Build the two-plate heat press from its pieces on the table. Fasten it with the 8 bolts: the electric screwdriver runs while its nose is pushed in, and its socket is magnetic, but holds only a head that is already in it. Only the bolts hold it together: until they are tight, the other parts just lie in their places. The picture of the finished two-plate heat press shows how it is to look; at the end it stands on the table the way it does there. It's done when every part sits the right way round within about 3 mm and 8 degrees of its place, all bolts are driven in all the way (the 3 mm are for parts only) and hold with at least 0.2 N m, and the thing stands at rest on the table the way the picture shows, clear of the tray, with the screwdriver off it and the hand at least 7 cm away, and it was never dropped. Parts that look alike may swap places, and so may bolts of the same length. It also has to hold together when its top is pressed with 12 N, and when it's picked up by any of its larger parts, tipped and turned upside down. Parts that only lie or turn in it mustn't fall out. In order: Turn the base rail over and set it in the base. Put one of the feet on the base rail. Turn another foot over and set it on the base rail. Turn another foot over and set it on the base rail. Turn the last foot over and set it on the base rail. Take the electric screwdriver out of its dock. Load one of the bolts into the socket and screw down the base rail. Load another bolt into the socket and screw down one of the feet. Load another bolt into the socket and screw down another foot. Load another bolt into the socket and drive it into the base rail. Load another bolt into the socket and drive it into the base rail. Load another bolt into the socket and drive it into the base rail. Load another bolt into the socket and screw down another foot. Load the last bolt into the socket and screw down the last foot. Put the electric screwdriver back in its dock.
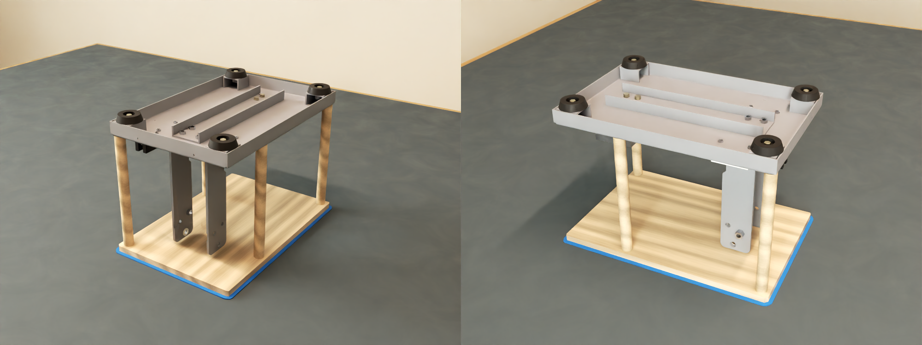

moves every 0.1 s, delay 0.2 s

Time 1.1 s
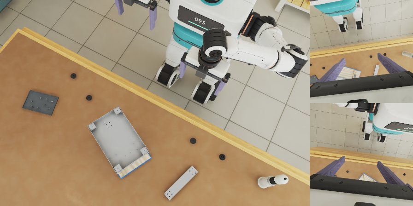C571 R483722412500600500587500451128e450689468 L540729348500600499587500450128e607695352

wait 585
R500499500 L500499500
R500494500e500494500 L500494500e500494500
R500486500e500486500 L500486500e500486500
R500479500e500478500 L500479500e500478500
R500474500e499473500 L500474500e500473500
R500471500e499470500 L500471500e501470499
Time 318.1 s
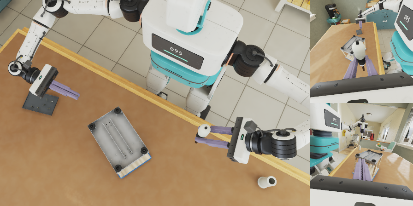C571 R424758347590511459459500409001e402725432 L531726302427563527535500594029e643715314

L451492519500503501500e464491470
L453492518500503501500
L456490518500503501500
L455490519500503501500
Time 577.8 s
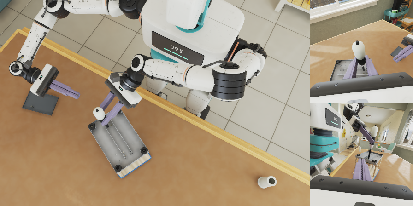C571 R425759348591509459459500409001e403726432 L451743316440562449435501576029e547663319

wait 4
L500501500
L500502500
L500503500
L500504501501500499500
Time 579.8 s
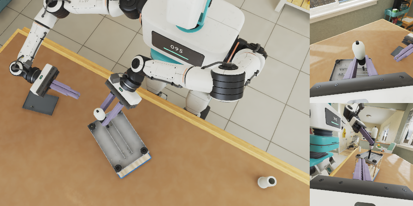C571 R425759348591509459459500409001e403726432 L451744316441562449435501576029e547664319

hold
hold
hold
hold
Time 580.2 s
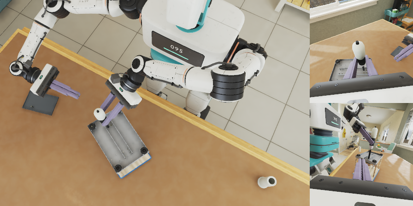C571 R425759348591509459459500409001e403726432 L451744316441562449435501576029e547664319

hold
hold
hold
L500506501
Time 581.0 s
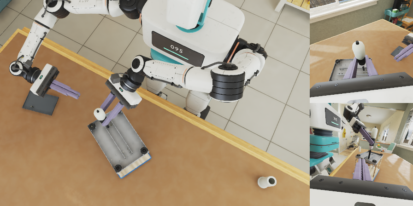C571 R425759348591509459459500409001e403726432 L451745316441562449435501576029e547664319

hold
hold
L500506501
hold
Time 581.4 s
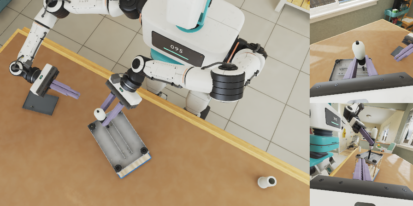C571 R425759348591509459459500409001e403726432 L451745316440562449435501576029e547664319

hold
hold
hold
hold
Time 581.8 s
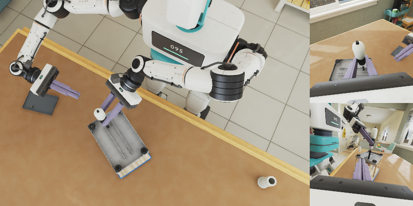C571 R425759348591509459459500409001e403726432 L451745316441562449435501576029e546664319

L500506500
hold
hold
hold
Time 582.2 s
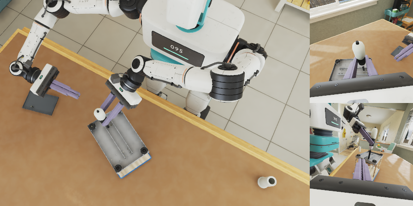C571 R425759348591509459459500409001e403726432 L451745316441562449435501576029e546664319

hold
L500506500
hold
L500506501
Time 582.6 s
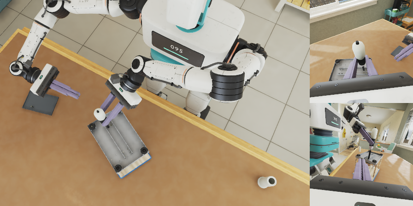C571 R425759348591509459459500409001e403726432 L451745316441562449435501576029e546664319

hold
L500506501501501499500
hold
hold
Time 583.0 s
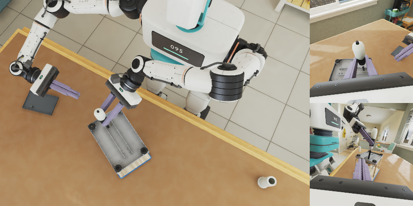C571 R425759348591509459459500409001e403726432 L451745316441562449435501576029e546664319

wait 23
L500505500
L500502500
L500497500e501495502
L499489501
L497480502
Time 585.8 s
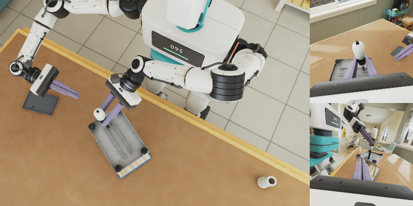C571 R425759348591509459459500409001e403726432 L451744316441563449435501576029e547663319

L494469506500501500500
L489466511499503501500
L482466518499506501500
L476469525500510501500e498495508
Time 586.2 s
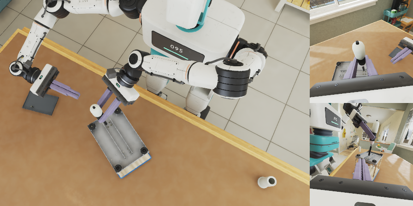C571 R425759348591509459459500409001e403726432 L447731320439563451438501578029e549660321

L468472530500517501500
L463474533499523502500
L463480534500528502500
L465487533500530501500
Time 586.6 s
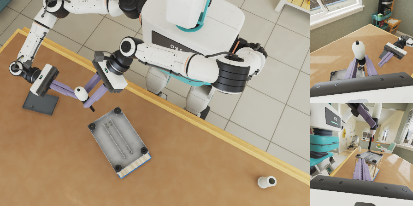C571 R425759348591509459459500409001e403726432 L432720333428562469462501592029e547660322

L471496530500531501500
L477505527500529501500
L484511520500524502500
L490512514500518502500
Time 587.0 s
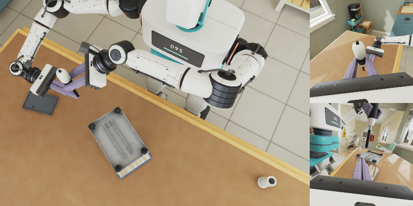C571 R425759348591509459459500409001e403726432 L421719345422562499500501600029e543672314

L496509507500510501500
L499506502
hold
L501501500
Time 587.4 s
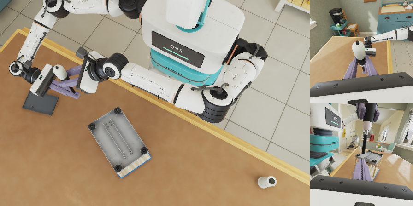C571 R425759348591509459459500409001e403726432 L418723348422561513517501598029e541680310

hold
hold
hold
hold
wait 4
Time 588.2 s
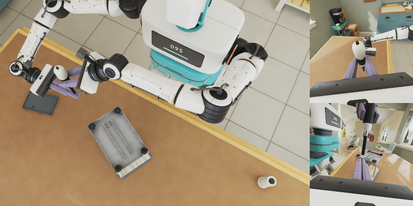C571 R425759348591509459459500409001e403726432 L419724348422561513517501599029e541680310

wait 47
R499498500
R498497501
R497494502
R497493502
R498493501
R499494500
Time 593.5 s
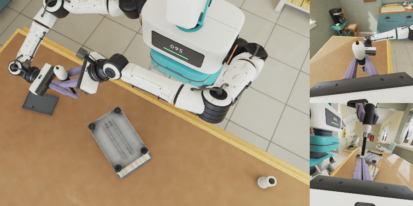C571 R424757349591509459459500409001e403725433 L419724348422561513517501599029e541680310

R499494500
R500494500
R500494500
R500494500
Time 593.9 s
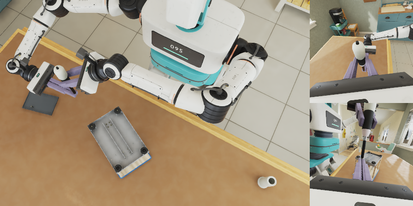C571 R423754349591509459459500409001e403724433 L419723348422561513517501599029e541680310

R500494500 L500502500500500499500
R500494499
hold
hold
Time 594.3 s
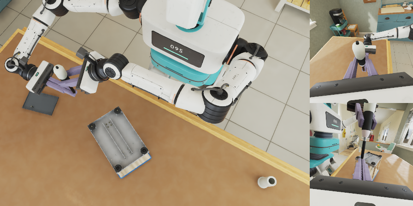C571 R423753349591510459459500409001e403724434 L418722348422561513517501598029e541680310

R501496499
hold
R501497500
R501497501
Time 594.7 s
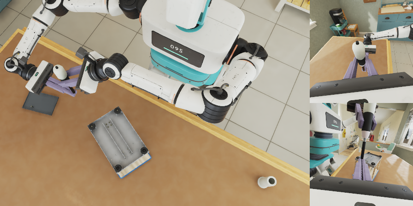C571 R423752348591510459459500409001e403724434 L419722348422561513517501599029e541679310

R500497501
R499498500
R500500500
R501501499
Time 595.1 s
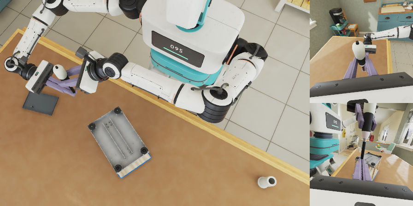C571 R423752349591510459459500409001e403724434 L418722348422561513517501599029e541679310

R501502499
R501502500
R501501500
hold
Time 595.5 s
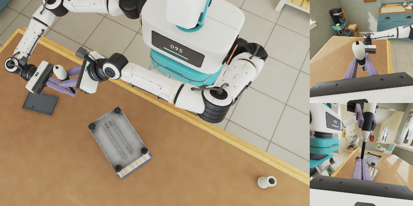C571 R423753348591509459459500409001e403724433 L419723348422562513517501599029e541679310

hold
hold
hold
hold
R500499500
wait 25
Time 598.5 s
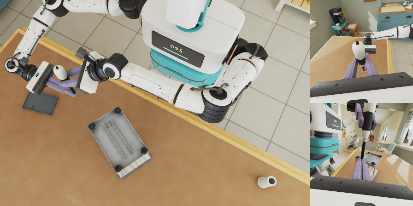C571 R423754348591509459459500409001e403724433 L419723348422562513517501599029e541680310

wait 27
R500499500500500500514
R500499500500500500510
hold
hold
hold
R501500500500500499500
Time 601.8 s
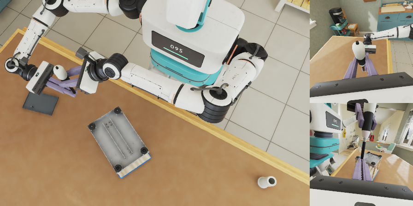C571 R423753348591510459459499409012e403724433 L419724348423562513517501599029e541680310

hold
hold
R500500500 L500498500
hold
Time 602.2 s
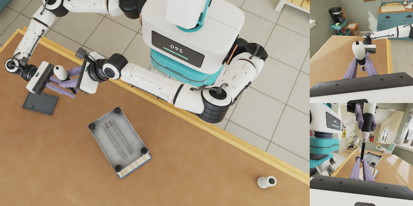C571 R423753348591509459459500409012e403724433 L419724348423562513517501598029e540680310

hold
R500502500 L500497499
R500505500 L500495499
R499509500501500503500 L503489497501499500500
R498512501503500507503 L506483494500498500500e508488501
R493514501506500514500 L514479490500496501500
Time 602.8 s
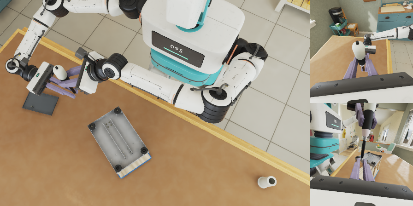C571 R423756348591511459459500409011e403725433 L419722348423562513517500599029e541679310

R487515501510500522500 L523477485500495501500
R478514501514503528495 L532480475500494500500
R470511501516508530500 L540484466500494500500
R463509500517517528500 L543491463500495500500
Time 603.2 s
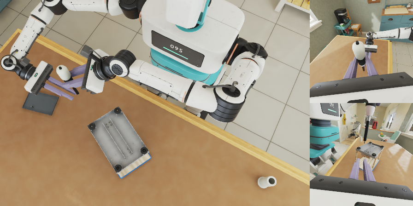C571 R416763349579548462456501410014e403719435 L430712339421561506508501600029e551672308

R460509498518526526504 L543496463500495499500
R461509498518534521514 L543501466500495499500
R463508499518540516500 L543503469500496500500
R465507501518541512500 L542505470500496500500e545507491
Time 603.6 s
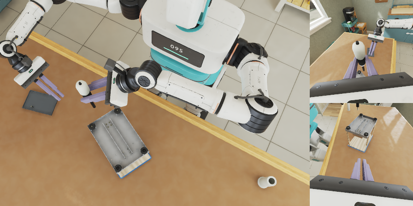C571 R401766348544578456428502431008e404714444 L447710325421561501501501600029e571673300

R467507502518540509500 L540507469500496499500
R468510504519541505486 L538510469500496499500
R469513505521543502500e493493471 L537513469500496499500
R470513506520543500500 L538517467500495499500
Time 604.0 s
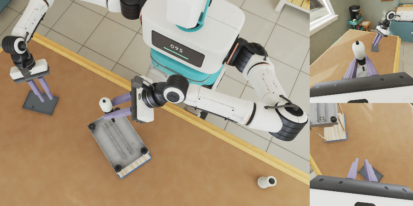C571 R384771348504595468400502494023e404712443 L466714310421561495495501600029e591678296

R472514507518542497500 L540521465500494500500
R474516506515543495500e497497461 L536527470500494500500
R475517504512546495500 L527528478500495500500
R476519503507549496500 L517527486500496499500
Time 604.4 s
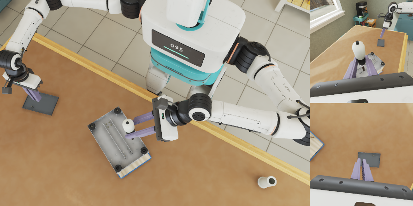C571 R373776350498600492413502548008e402710427 L481722297422561489487501599029e609686296

R478523502503551498500 L509523492500497499500
R481525501501551499500 L504517496500498500500
R485526499500548500500 L501510498
R490528498500543501500 L500505499
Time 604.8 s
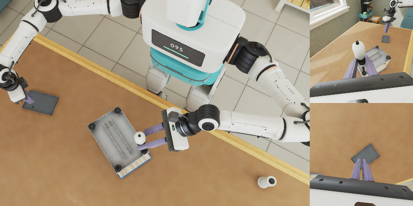C571 R362787351500600500478500598008e402713416 L486733293422561486482501598029e614691296

R494530498500538501500 L500501500
R497528500500528501500
R499523500500517500500
R499516501500508500500
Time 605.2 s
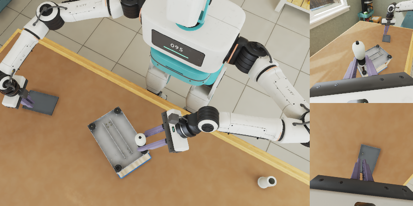C571 R359798350500600500525500597008e403718412 L486734293422562486482501598029e614692296

R499510501
R500505501
hold
hold
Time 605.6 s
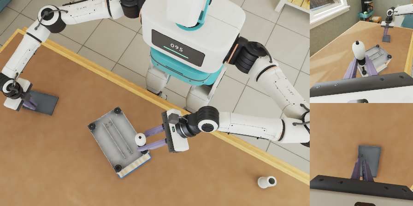C571 R359804351500600500532500595008e403720411 L486734293422561486482501598029e614692296

R500500500
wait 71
R499500501500495500510 L501501500500500500507
R499501501500487500500 L502502500
R498502502500474500500 L502504500
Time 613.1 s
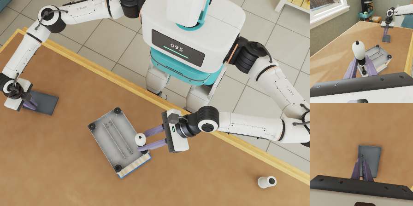C571 R359804351500600500526500597008e403720411 L486735293423562486482501598029e614692296

R496502502500461500500 L502505500
R496502503500454500500 L502506500
R497502504499451500500 L501505500
R496502505499450500500 L500504500
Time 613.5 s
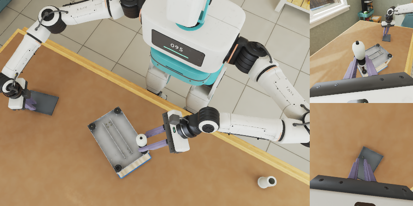C571 R358804351500600500477500597018e403721411 L487737293423562486482501598029e614693296

R496502505500450500500 L500503501
R497502504500454500500 L501504500
R498503503500460500500
R498504503500471500500 L500504500
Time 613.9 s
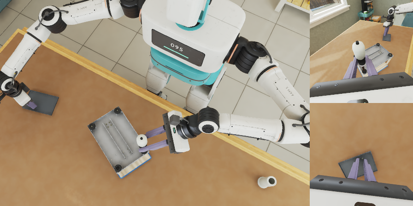C571 R358805354500600500414500551018e403721412 L487738293422561486483501598029e615694295

R499506502500486500500
R499506500500496500500
R500505499
R500504499500500500497
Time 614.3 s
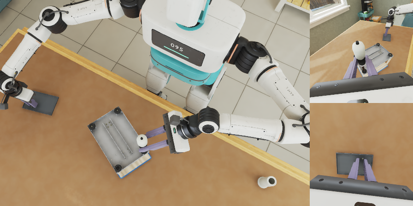C571 R357808354500600500405500533018e403723412 L487738293422561486482501598029e615694295

hold
hold
R500500500500500500497 L500504500
hold
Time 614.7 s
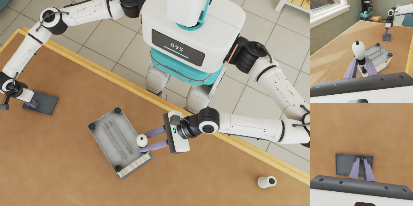C571 R357808354500600500405500533015e403723411 L487738293422561486482501598029e615694295

R500500500500500500497
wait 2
R500499500
R500497499
R500496500
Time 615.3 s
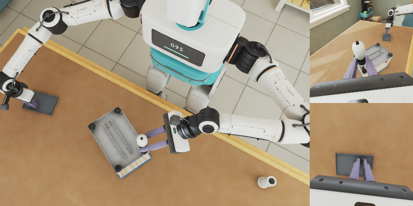C571 R357808354500600499405500533013e403723411 L487738293422561486483501598029e615694295

R502496502
R503498504
R503502503
R502505502
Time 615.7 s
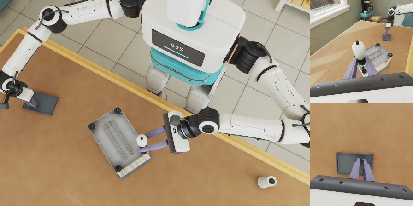C571 R358807355500600499405500533013e403722413 L487738293422561486483501598029e615694295

R502505501
R501503500500500500505
hold
hold
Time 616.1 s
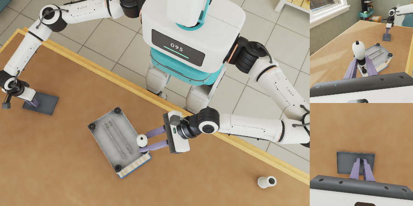C571 R359808356500600500405500533013e403723414 L487738293422561486483501598029e615694295

hold
R500499499
R500497499500501500500
R500495499500508500497
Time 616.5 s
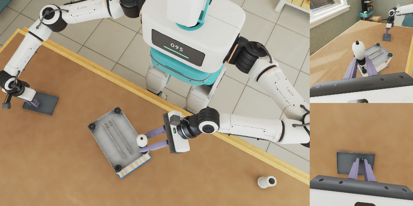C571 R359808356500600500405500533018e403722414 L487738293422561486483501598029e615694295

R501494499500520500500
R502495497500532500500
R503496496500542500500
R504498496500549500497e500496499
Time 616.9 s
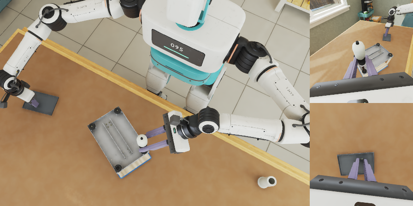C571 R359806355500600499418500558015e403722415 L487738293422561485483501598029e615694295

R503499497500553500500
R503499496500553500500
R504498496500551500500
R503497496500544500500
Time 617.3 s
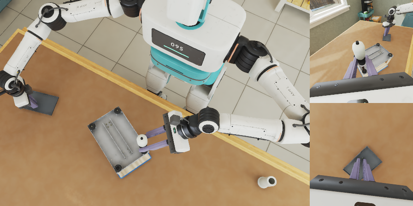C571 R360805353499600500491500600012e403721414 L487738293422561486482501598029e615694295

R502498497500533500500
R501499498500520499503
hold
R500500500500502500500
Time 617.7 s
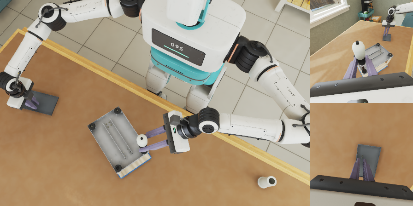C571 R360804352499600500531500595012e403720414 L487738293422561486482501598029e615694295

R500500499500500500497
hold
hold
hold
